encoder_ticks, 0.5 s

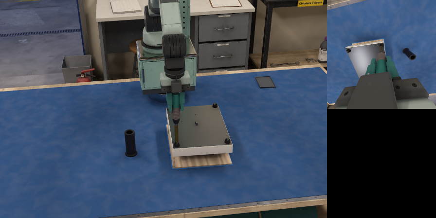R joints -1 41 -1 82 1 56 -2, 561 -31 259, 1 1 -100, 0 -100 -1, 30. Camera 1823 -196 1024, -85 8 -52, 11 99 -3
2041,2517,2032,2984,2065,2689,2031,30

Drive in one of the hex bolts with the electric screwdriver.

2035,2521,2030,2986,2061,2683,2037,20
